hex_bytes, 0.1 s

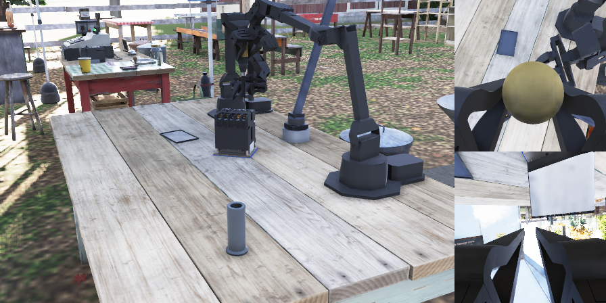R 23 359 1718, -56 28 -78, 81 -3 -59, 15. L 48 213 1673, -31 87 40, 79 0 62, 35. Camera 525, -1 31 95, 100 2 0

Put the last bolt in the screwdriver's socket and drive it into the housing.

7C872788B8A47FC833C687F870381C84F8227999EA
